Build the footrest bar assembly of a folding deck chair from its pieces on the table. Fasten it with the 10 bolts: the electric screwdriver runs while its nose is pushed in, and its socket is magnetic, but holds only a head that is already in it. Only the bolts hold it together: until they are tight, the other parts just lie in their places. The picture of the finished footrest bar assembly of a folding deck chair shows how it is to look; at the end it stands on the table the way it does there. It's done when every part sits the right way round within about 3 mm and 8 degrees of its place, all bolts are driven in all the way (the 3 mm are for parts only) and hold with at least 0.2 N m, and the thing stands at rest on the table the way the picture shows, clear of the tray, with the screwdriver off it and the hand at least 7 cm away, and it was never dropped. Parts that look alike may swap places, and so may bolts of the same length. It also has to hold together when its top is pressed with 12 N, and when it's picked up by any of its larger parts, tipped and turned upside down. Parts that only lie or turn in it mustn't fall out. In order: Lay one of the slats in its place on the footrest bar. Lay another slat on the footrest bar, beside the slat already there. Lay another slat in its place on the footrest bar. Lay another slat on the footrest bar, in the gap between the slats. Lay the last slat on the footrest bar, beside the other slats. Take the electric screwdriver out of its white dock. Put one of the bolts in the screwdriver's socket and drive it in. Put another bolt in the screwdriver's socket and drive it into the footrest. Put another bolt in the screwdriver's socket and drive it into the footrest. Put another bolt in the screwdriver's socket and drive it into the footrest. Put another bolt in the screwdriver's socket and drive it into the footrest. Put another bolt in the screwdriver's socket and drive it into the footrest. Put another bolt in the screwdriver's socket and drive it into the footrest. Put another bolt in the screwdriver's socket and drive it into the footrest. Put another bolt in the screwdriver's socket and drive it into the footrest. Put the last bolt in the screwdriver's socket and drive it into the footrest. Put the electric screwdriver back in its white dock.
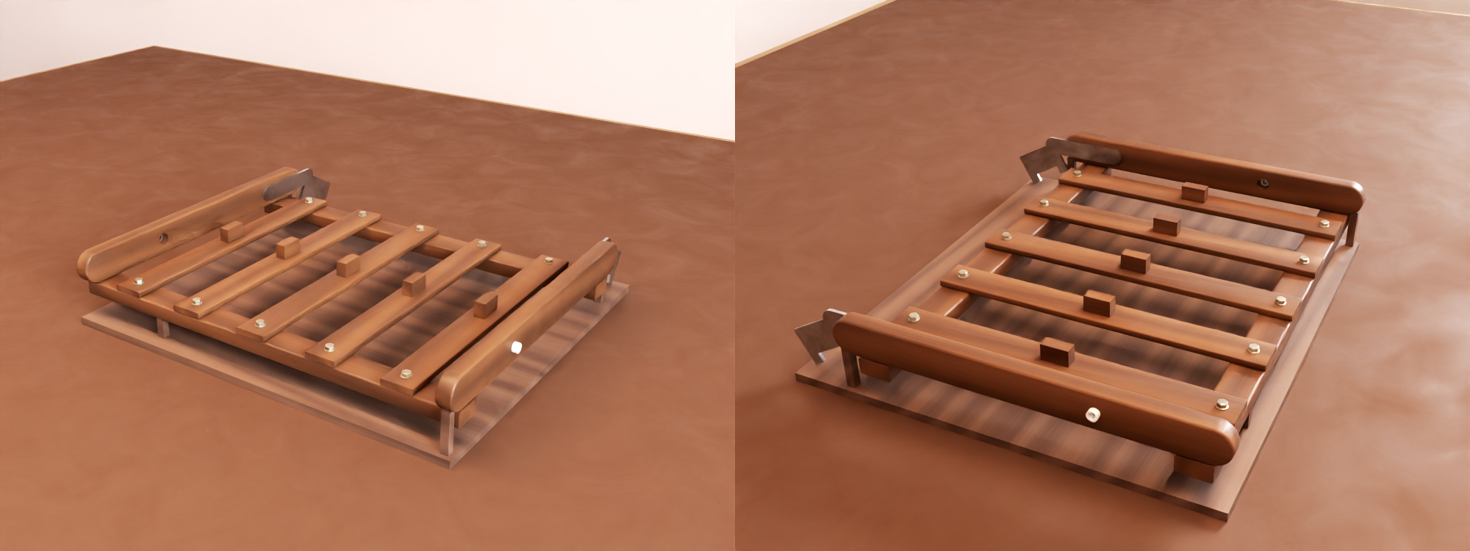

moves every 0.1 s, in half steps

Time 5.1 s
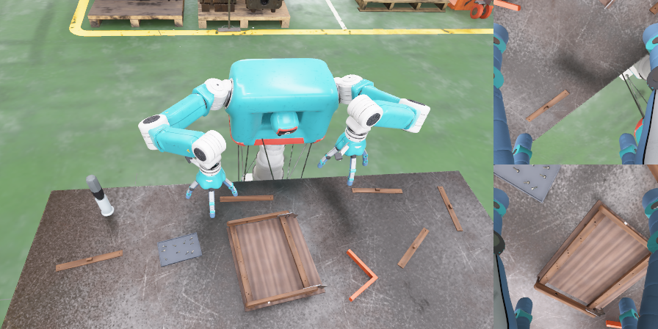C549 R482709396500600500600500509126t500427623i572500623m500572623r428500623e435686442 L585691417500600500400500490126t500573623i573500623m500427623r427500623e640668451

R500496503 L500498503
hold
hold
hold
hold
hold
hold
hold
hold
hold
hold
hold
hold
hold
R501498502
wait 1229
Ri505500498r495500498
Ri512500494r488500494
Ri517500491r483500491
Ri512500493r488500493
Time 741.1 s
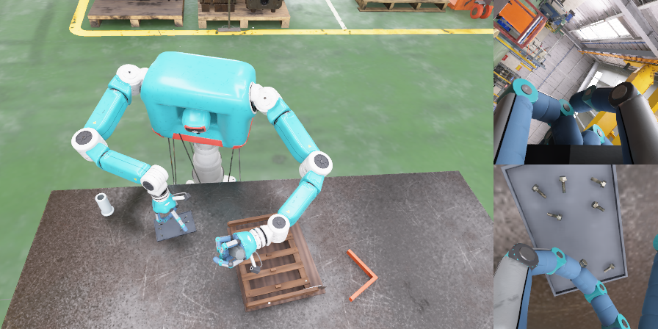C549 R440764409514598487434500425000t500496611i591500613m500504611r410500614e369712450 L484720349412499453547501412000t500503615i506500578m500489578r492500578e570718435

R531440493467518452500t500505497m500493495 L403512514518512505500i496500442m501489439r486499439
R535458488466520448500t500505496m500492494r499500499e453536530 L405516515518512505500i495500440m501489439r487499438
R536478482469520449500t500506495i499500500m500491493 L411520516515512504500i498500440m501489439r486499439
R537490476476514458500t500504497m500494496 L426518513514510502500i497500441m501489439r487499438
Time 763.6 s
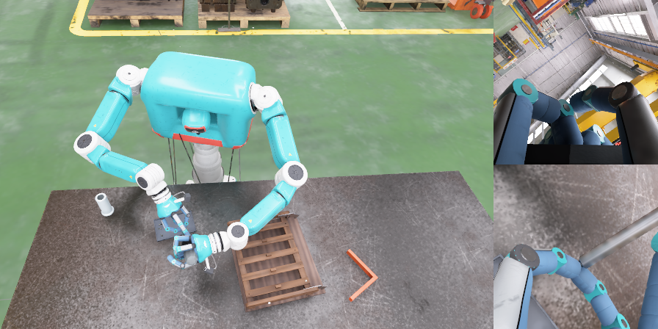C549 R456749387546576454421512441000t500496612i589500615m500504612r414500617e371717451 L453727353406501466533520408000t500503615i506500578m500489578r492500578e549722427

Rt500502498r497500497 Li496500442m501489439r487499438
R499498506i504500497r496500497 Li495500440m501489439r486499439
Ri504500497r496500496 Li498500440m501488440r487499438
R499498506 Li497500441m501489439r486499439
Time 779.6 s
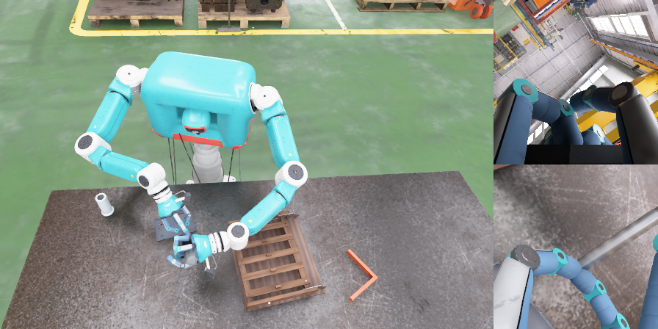C549 R457748387547573450419513442000t500497612i591500613m500503611r411500614e371719452 L453727353406501467533520408000t500503615i506500578m500489578r492500578e549721427

Li496500442m501489439r487499438
Li498500441m501488440r486499439
Li496500442m501489439r487499438
Li495500440m501489439r486499439
Li498500440m501489439r487499438
Li497500441m501489439r486499439
Li495500440m501488440r487499438
Li494500441m501489439r486499439
Li497500440m501489439r487499438
Li496500442m501489439r486499439
Li498500441m501489439r487499438
Li496500442m501488440r486499439
Li495500440m501488440r487499438
Li498500440m501488440r486499439
Li497500441m501488440r487499438
Li495500440m501488440r486499439
Li494500441m501489439r487499438
Li497500440m501489439r486499439
Li496500442m501489439r487499438
Li498500441m501488440r486499439
Li496500442m501489439r487499438
Li495500440m501489439r486499439
Li498500440m501489439r487499438
Li497500441m501489439r486499439
Li495500440m501488440r487499438
Li494500441m501489439r486499439
Li497500440m501489439r487499438
Li496500442m501489439r486499439
Li498500441m501489439r487499438
Li496500442m501488440r486499439
Li495500440m501488440r487499438
Li498500440m501488440r486499439
Li497500441m501488440r487499438
Li495500440m501488440r486499439
Li494500441m501489439r487499438
Li497500440m501489439r486499439
Li496500442m501489439r487499438
Li498500441m501488440r486499439
Li496500442m501489439r487499438
Li495500440m501489439r486499439
Li498500440m501489439r487499438
Li497500441m501489439r486499439
Li495500440m501488440r487499438
Li494500441m501489439r486499439
Li497500440m501489439r487499438
Li496500442m501489439r486499439
Li498500441m501489439r487499438
Li496500442m501488440r486499439
Li495500440m501488440r487499438
Li498500440m501488440r486499439
Li497500441m501488440r487499438
Li495500440m501488440r486499439
Li494500441m501489439r487499438
Li497500440m501489439r486499439
Li496500442m501489439r487499438
Li498500441m501488440r486499439
Li496500442m501489439r487499438
Li495500440m501489439r486499439
Li498500440m501489439r487499438
Li497500441m501489439r486499439
Li495500440m501488440r487499438
Li494500441m501488440r486499439
Li497500440m501488440r487499438
Li496500442m501488440r486499439
Li498500441m501488440r487499438
Li496500442m501489439r486499439
Li495500440m501489439r487499438
Li498500440m501488440r486499439
Li497500441m501488440r487499438
Li495500440m501489439r486499439
Li494500441m501489439r487499438
Li497500440m501489439r486499439
Li496500442m501488440r487499438
Li498500441m501489439r486499439
Li496500442m501489439r487499438
Li495500440m501489439r486499439
Li498500440m501489439r487499438
Li497500441m501489439r486499439
Li495500440m501488440r487499438
Li494500441m501488440r486499439
Li497500440m501488440r487499438
Li496500442m501488440r486499439
Li498500441m501488440r487499438
Li496500442m501489439r486499439
Li495500440m501489439r487499438
Li498500440m501488440r486499439
Li497500441m501488440r487499438
Li495500440m501489439r486499439
Li494500441m501489439r487499438
Li497500440m501489439r486499439
Li496500442m501488440r487499438
Li498500441m501489439r486499439
Li496500442m501489439r487499438
Li495500440m501489439r486499439
Li498500440m501489439r487499438
Li497500441m501489439r486499439
Li495500440m501488440r487499438
Li494500441m501488440r486499439
Li497500440m501488440r487499438
Li496500442m501488440r486499439
Li498500441m501488440r487499438
Li496500442m501489439r486499439
Li495500440m501489439r487499438
Li498500440m501488440r486499439
Li497500441m501488440r487499438
Li495500440m501489439r486499439
Li494500441m501489439r487499438
Li497500440m501489439r486499439
Li496500442m501488440r487499438
Li498500441m501489439r486499439
Li496500442m501489439r487499438
Li495500440m501489439r486499439
Li498500440m501489439r487499438
Li497500441m501489439r486499439
Li495500440m501488440r487499438
Li494500441m501488440r486499439
Li497500440m501488440r487499438
Li496500442m501488440r486499439
Li498500441m501488440r487499438
Li496500442m501489439r486499439
Li495500440m501489439r487499438
Li498500440m501488440r486499439
Li497500441m501488440r487499438
Li495500440m501489439r486499439
Li494500441m501489439r487499438
Li497500440m501489439r486499439
Li496500442m501488440r487499438
Li498500441m501489439r486499439
Li496500442m501489439r487499438
Li495500440m501489439r486499439
Li498500440m501489439r487499438
Li497500441m501489439r486499439
Li495500440m501489439r487499438
Li494500441m501489439r486499439
Li497500440m501489439r487499438
Li496500442m501488440r486499439
Li498500441m501489439r487499438
Li496500442m501489439r486499439
Li495500440m501489439r487499438
Li498500440m501489439r486499439
Li497500441m501489439r487499438
Li495500440m501488440r486499439
Li494500441m501488440r487499438
Rt500502497i503500498m500497497r499500499 Li497500440m501488440r486499439
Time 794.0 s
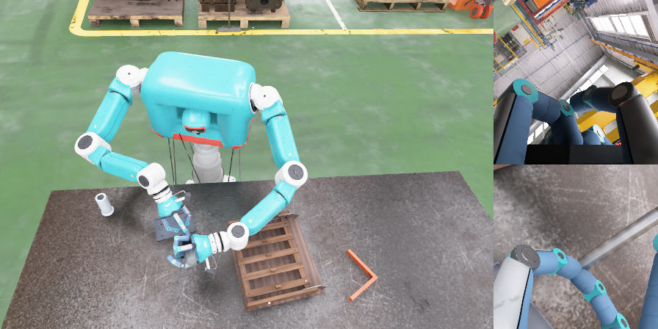C549 R457748387547573450419513442000t500497612i591500613m500503611r411500614e371719452 L453727353406501467533520408000t500503615i506500578m500489578r492500578e549721427

Rt500498498i503500497m500502499r495500497 Li496500442m501488440r487499438
Rt500494499i503500497m500506500r493500495 Li498500441m501488440r486499439
Rt500494500i504500496m500507501r494500495 Li496500442m501489439r487499438
Rm500507502 Li495500440m501489439r486499439
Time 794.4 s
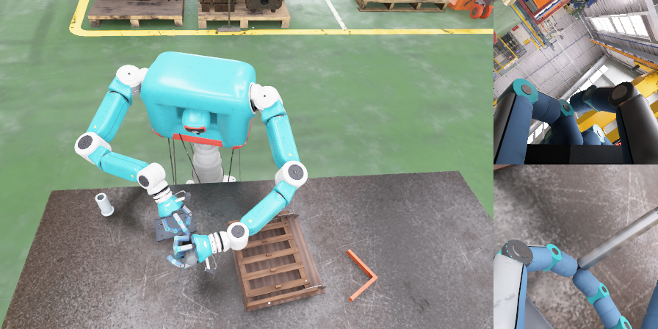C549 R457748387547573450419513442003t500491611i594500610m500507610r405500610e371719452 L453727353406501467533520408000t500503615i506500578m500489578r492500578e549721427

Rm500505501r499500499 Li498500440m501488440r487499438
Rm500504501 Li497500441m501488440r486499439
Rr498500498 L501494502i495500440m501488440r487499438
R497498507r497500497 L503492498i494500441m501489439r486499439
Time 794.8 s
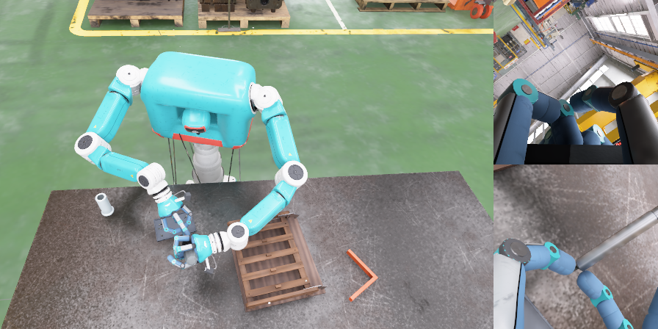C549 R457748387547573450419513442008t500490611i596500608m500512611r406500611e371719452 L453727353406501467533520408000t500503615i506500578m500489578r492500578e549721427

R495498513m500499500 L507486493i497500440m501489439r487499438
R486500522501500502500m500498500e481496504 L518480490496498498500i496500442m501489439r486499439
R479500529502498506500 L532476487495496496500i498500441m501488440r487499438e518480497
R470510533507496517500 L549472490490496492500i496500442m501489439r486499439
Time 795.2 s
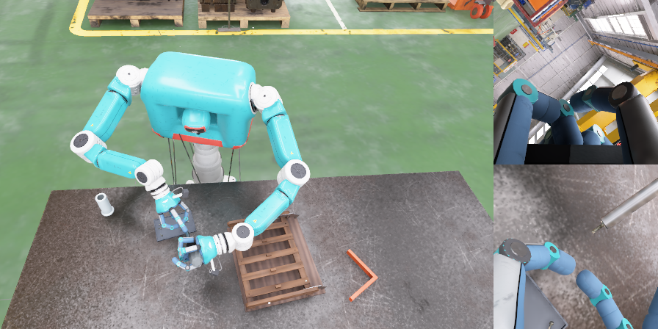C549 R453749392545575452420511442007t500490611i596500608m500510611r406500611e367718453 L458724350406501465535516408000t500503615i506500578m500489578r492500578e551719427

R459524531513494530500 L564464494483494490500i495500440m501489439r487499438
R451536524520490542500 L580464500478492489500i498500440m501489439r486499439
R447544518525486553500 L591464505476490487500i497500441m501489439r487499438
R448552512529484555500 L599470509475490486500i495500440m501488440r486499439
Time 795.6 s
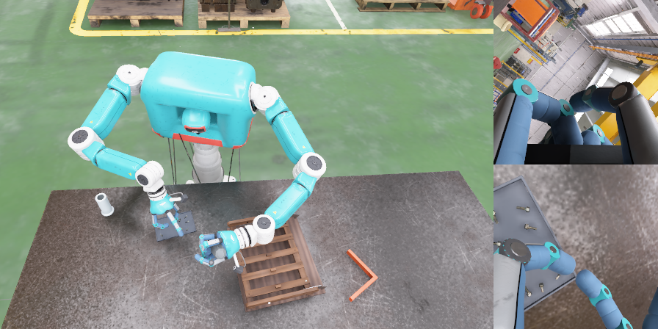C549 R442759397519593468424493435006t500490611i596500608m500510611r406500611e368712451 L477717350409503458542497409000t500503615i506500578m500489578r492500578e564715431

R449556511531484554500 L601476512472490485500i494500441m501488440r487499438
R457552508525486546500 L601482515471490483500i497500440m501488440r486499439
R466542504520488535500 L602486514472490485500i496500442m501488440r487499438
R478528503513494522500 L604490513474490484500i498500441m501488440r486499439
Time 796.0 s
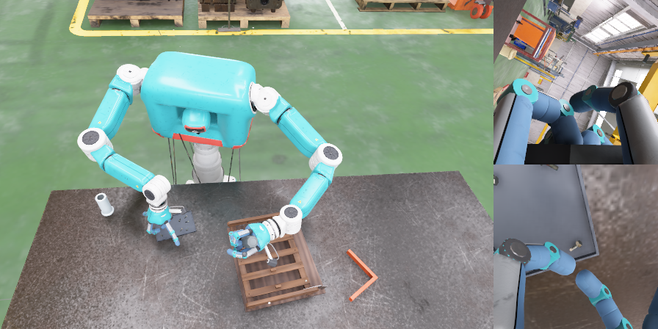C549 R432770398491599486435483426006t500490611i596500608m500510611r406500611e377710448 L499715352413503450547474416000t500503615i506500578m500489578r492500578e580713441

R490514502505498511500 L605496510474490484500i496500442m501489439r487499438
R495506503 L605502510474490484500i495500440m501489439r486499439
L602508509474490484500i498500440m501488440r487499438e539508546
R501498502500500500500 L601512508473490482500i497500441m501488440r486499439
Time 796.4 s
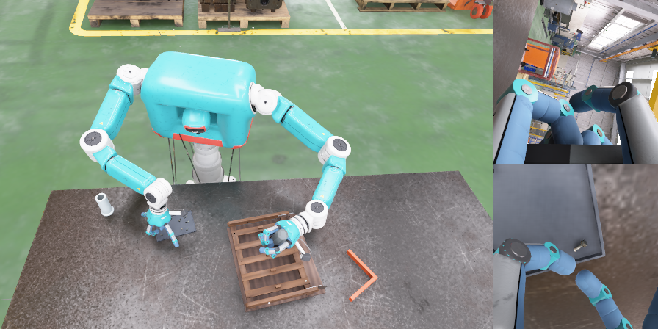C549 R431772398488598487436483426006t500490611i596500608m500510611r406500611e379711447 L522717354418503443549451427000t500503615i506500578m500489578r492500578e590715452

L599516509473490482500i495500440m501488440r487499438
L593520511477490484500i494500441m501489439r486499439
L586524511478490486500i497500440m501489439r487499438
R498496501 L567526509482492488500i496500442m501489439r486499439
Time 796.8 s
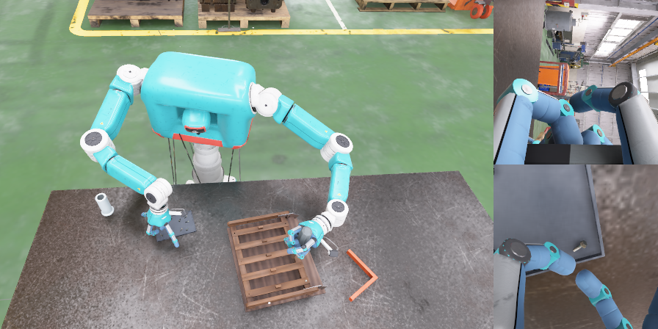C549 R431772398488598487436483425006t500490611i596500608m500510611r406500611e379711447 L542722356423502436547434441000t500503615i506500578m500489578r492500578e595719461

L547526508489494491500i498500441m501489439r487499438
L525522504494498495500i496500442m501489439r486499439
L513516501i495500440m501488440r487499438
L503512500i498500440m501489439r486499439
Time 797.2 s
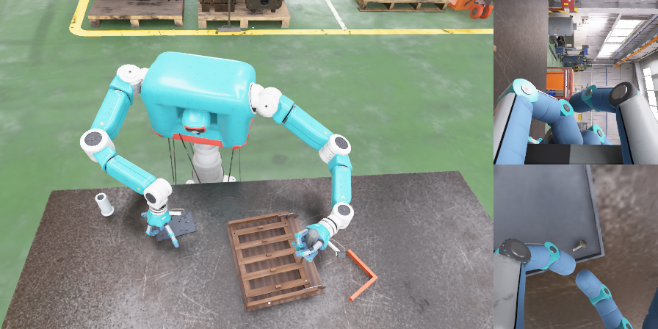C549 R431772398488598487436483425006t500490611i596500608m500510611r406500611e379711447 L548728357424501435546430445000t500503615i506500578m500489578r492500578e595724464

L501504502i497500441m501489439r487499438
L500498503i495500440m501488440r486499439
Li494500441m501489439r487499438
Li497500440m501489439r486499439
Li496500442m501488440r487499438
Li498500441m501488440r486499439
Li496500442m501489439r487499438
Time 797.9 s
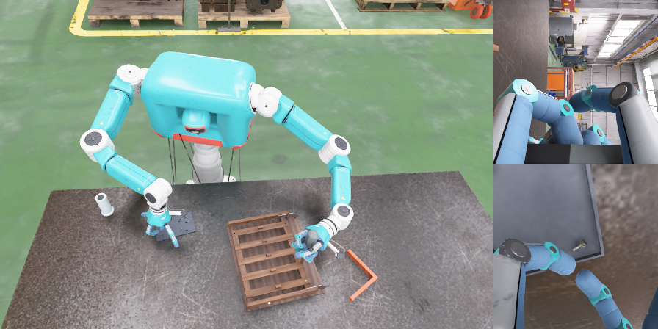C549 R431772398488598487436483426006t500490611i596500608m500510611r406500611e379711447 L548729357424501435546430445000t500503615i506500578m500489578r492500578e595724463

Li495500440m501489439r486499439
Li498500440m501488440r487499438
Li497500441m501489439r486499439
Li495500440m501489439r487499438
Li494500441m501488440r486499439
Li497500440m501489439r487499438
Li496500442m501489439r486499439
Li498500441m501488440r487499438
Li496500442m501489439r486499439
Li495500440m501489439r487499438
Li498500440m501488440r486499439
Li497500441m501489439r487499438
Li495500440m501489439r486499439
Li494500441m501488440r487499438
Li497500440m501489439r486499439
Li496500442m501489439r487499438
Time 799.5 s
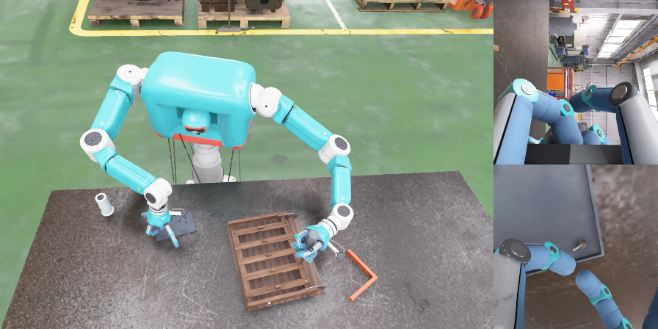C549 R431772398488598487436483426006t500490611i596500608m500510611r406500611e379711447 L548729357424501435546430445000t500503615i506500578m500489578r492500578e595724463

Li498500441m501488440r486499439
Li496500442m501489439r487499438
Li495500440m501489439r486499439
Li498500440m501488440r487499438
Li497500441m501489439r486499439
Li495500440m501489439r487499438
Li494500441m501488440r486499439
Li497500440m501489439r487499438
Li496500442m501489439r486499439
Li498500441m501488440r487499438
Li496500442m501489439r486499439
Li495500440m501489439r487499438
Li498500440m501488440r486499439
Li497500441m501489439r487499438
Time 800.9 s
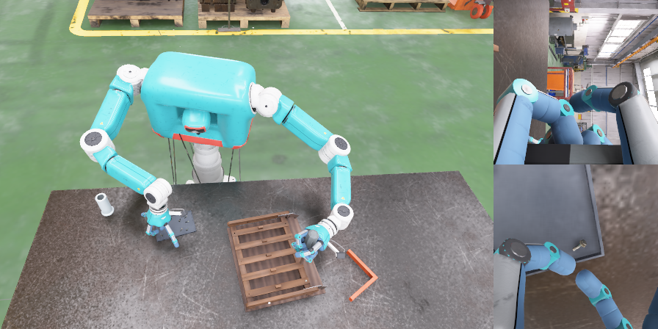C549 R431772398488598487436483426006t500490611i596500608m500510611r406500611e379711447 L548729357424501435546430445000t500503615i506500578m500489578r492500578e595724463

Li495500440m501489439r486499439
Li494500441m501488440r487499438
Li497500440m501489439r486499439
Li496500442m501489439r487499438
Li498500441m501488440r486499439
Li496500442m501489439r487499438
Li495500440m501489439r486499439
Li498500440m501488440r487499438
Li497500441m501489439r486499439
Li495500440m501489439r487499438
Li494500441m501488440r486499439
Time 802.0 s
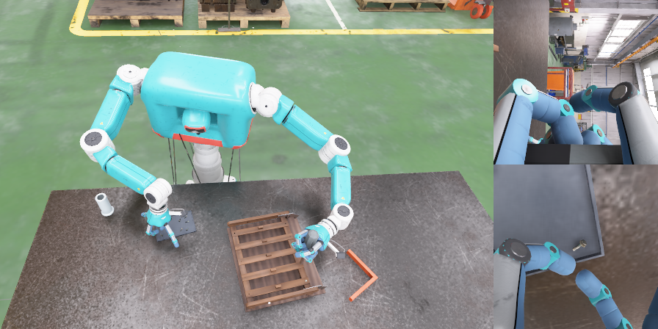C549 R431772398488598487436483426006t500490611i596500608m500510611r406500611e379711447 L548729357424501435546430445000t500503615i506500578m500489578r492500578e595724463

Li497500440m501489439r487499438
Li496500442m501489439r486499439
Li498500441m501488440r487499438
Li496500442m501489439r486499439
Li495500440m501489439r487499438
Li498500440m501488440r486499439
Li497500441m501489439r487499438
Li495500440m501489439r486499439
Li494500441m501488440r487499438
Li497500440m501489439r486499439
Li496500442m501489439r487499438
Li498500441m501488440r486499439
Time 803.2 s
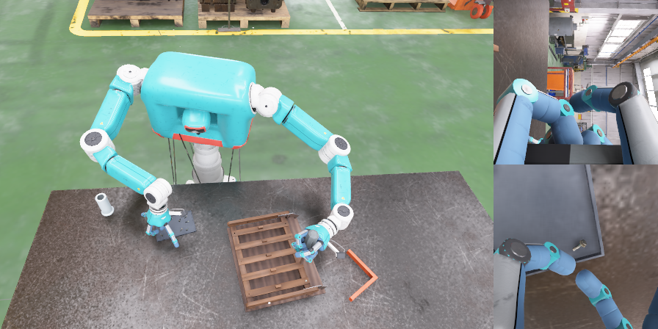C549 R431772398488598487436483426006t500490611i596500608m500510611r406500611e379711447 L548729357424501435546430445000t500503615i506500578m500489578r492500578e595724463

Li496500442m501489439r487499438
Li495500440m501489439r486499439
Li498500440m501488440r487499438
Li497500441m501489439r486499439
Li495500440m501489439r487499438
Li494500441m501488440r486499439
Li497500440m501489439r487499438
Li496500442m501489439r486499439
Li498500441m501488440r487499438
Li496500442m501489439r486499439
Li495500440m501489439r487499438
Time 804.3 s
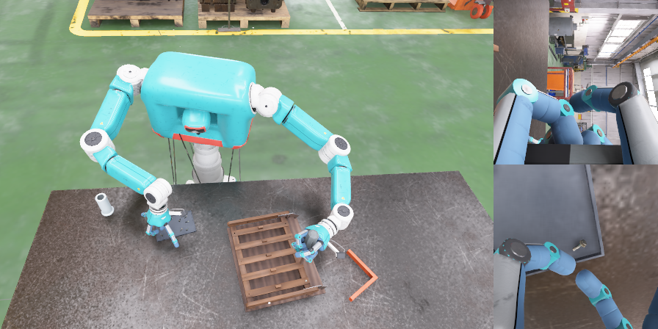C549 R431772398488598487436483426006t500490611i596500608m500510611r406500611e379711447 L548729357424501435546430445000t500503615i506500578m500489578r492500578e595724463

Li498500440m501488440r486499439
Li497500441m501489439r487499438
Li495500440m501489439r486499439
Li494500441m501488440r487499438
Li497500440m501489439r486499439
L500496503i496500442m501489439r487499438
L501498504i498500441m501488440r486499439
L501500504i496500442m501489439r487499438
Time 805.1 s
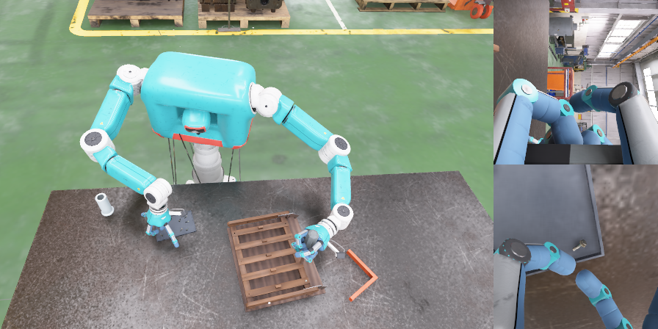C549 R431772398488598487436483426006t500490611i596500608m500510611r406500611e379711447 L548729357424501435546430445000t500503615i506500578m500489578r492500578e595724464

Li495500440m501489439r486499439
L501500502i498500440m501488440r487499438
L501502502i497500441m501489439r486499439
L500502503i495500440m501489439r487499438
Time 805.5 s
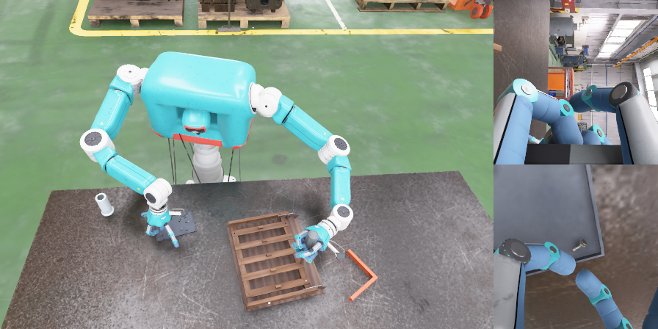C549 R431772398488598487436483426006t500490611i596500608m500510611r406500611e379711447 L548730357424501435546430445000t500503615i506500578m500489578r492500578e595725464

L500500503i494500441m501488440r486499439
Li497500440m501489439r487499438
L501496502i496500442m501489439r486499439
Li498500441m501488440r487499438
Li497500442m501489439r486499439
Li495500440m501489439r487499438
Li498500440m501488440r486499439
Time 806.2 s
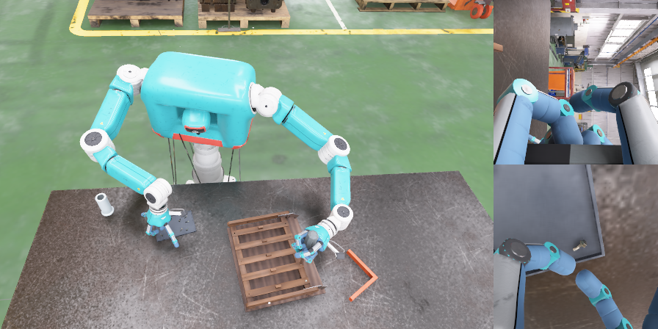C549 R431772398489598487436483425006t500490611i596500608m500510611r406500611e379711447 L548730357424501435546430445000t500503615i506500578m500489578r492500578e595725464

Li497500441m501489439r487499438
Li495500440m501489439r486499439
Li494500441m501488440r487499438
Li497500440m501489439r486499439
Li496500442m501489439r487499438
Li498500441m501488440r486499439
Li497500442m501489439r487499438
Li495500440m501489439r486499439
Li498500440m501488440r487499438
Li497500441m501489439r486499439
Li495500440m501489439r487499438
Li494500441m501488440r486499439
Li497500440m501489439r487499438
Li496500442m501489439r486499439
Li498500441m501488440r487499438
Li497500442m501489439r486499439
Li495500440m501489439r487499438
Li498500440m501488440r486499439
Li497500441m501489439r487499438
Li495500440m501489439r486499439
Li494500441m501488440r487499438
Li497500440m501489439r486499439
Li496500442m501489439r487499438
Li498500441m501488440r486499439
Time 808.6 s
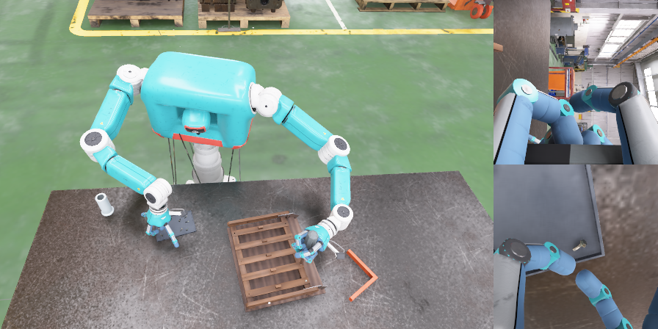C549 R431772398489598487436483426006t500490611i596500608m500510611r406500611e379711447 L548730357424501435546430445000t500503615i506500578m500489578r492500578e595725464

Li497500442m501489439r487499438
Li495500440m501489439r486499439
L501496504i498500440m501488440r487499438
Li497500441m501489439r486499439
Li495500440m501489439r487499438
L500494500i494500441m501488440r486499439
L498494501i497500440m501489439r487499438
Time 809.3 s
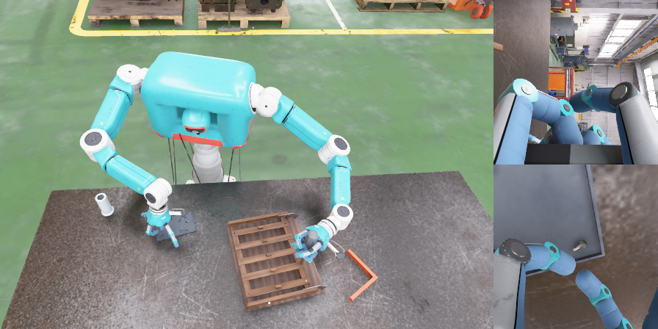C549 R431772398489598487436483426006t500490611i596500608m500510611r406500611e379711447 L548730357424501435546430445000t500503615i506500578m500489578r492500578e595725464

L496494501i496500442m501489439r486499439
Li498500441m501488440r487499438
L500494500i497500442m501489439r486499439
L503492500i495500440m501489439r487499438
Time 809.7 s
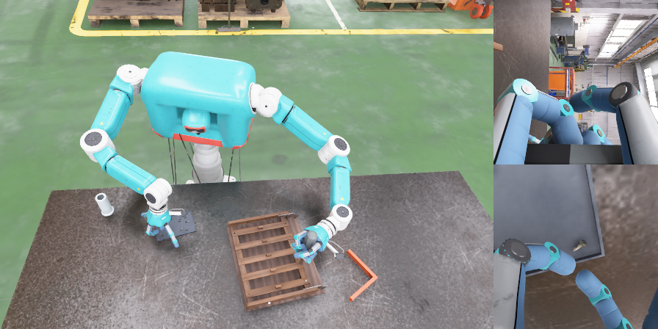C549 R431772398489598487436483425006t500490611i596500608m500510611r406500611e379711447 L547730357424501435546430445000t500503615i506500578m500489578r492500578e594725464

L504492502i498500440m501488440r486499439
L503494505i497500441m501489439r487499438
L503498505i495500440m501489439r486499439
Li494500441m501488440r487499438
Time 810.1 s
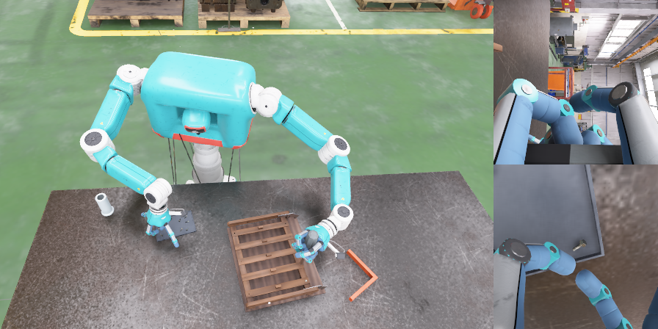C549 R431772398489598487436483425006t500490611i596500608m500510611r406500611e379711447 L548730357424501435546430445000t500503615i506500578m500489578r492500578e595725464

L500498503i497500440m501489439r486499439
L498498504i496500442m501489439r487499438
L498498504i498500441m501488440r486499439
L497498502i497500442m501489439r487499438
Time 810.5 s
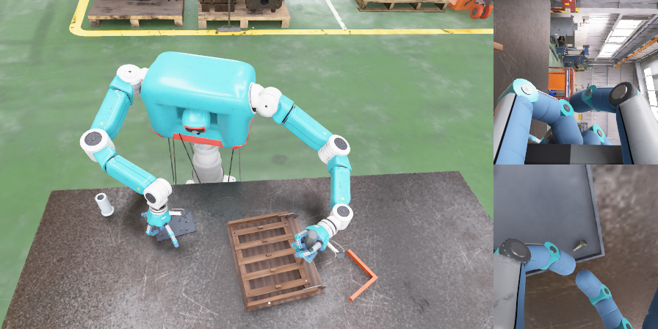C549 R431772398489598487436483426006t500490611i596500608m500510611r406500611e379711447 L548730357424501435546430445000t500503615i506500578m500489578r492500578e595725464

L496496501i495500440m501489439r486499439
Li498500440m501488440r487499438
L503494500i497500441m501489439r486499439
Li495500440m501488439r487499438
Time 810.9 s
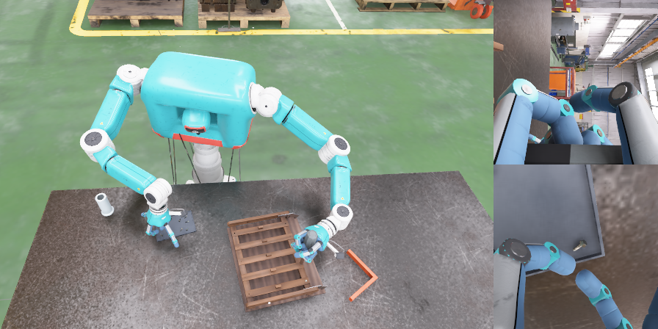C549 R431772398489598487436483426006t500490611i596500608m500510611r406500611e379711447 L548730357424502435545430445000t500503615i506500578m500489578r492500578e595725464

L502494499i494500441m501488440r486499439
L502494499i497500440m501489439r487499438
Li496500442m501489439r486499439
Li498500441m501488440r487499438
Li497500442m501489439r486499439
Li495500440m501489439r487499438
Li498500440m501488440r486499439
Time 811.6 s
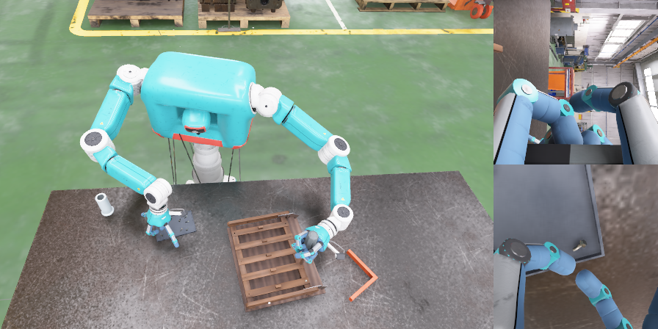C549 R431772398488598487436483425006t500490611i596500608m500510611r406500611e379711447 L548730357424501435546430445000t500503615i506500578m500489578r492500578e594725463

Li497500441m501489439r487499438
Li495500440m501489439r486499439e490524502
Li494500441m501488440r487499438
Li497500440m501489439r486499439
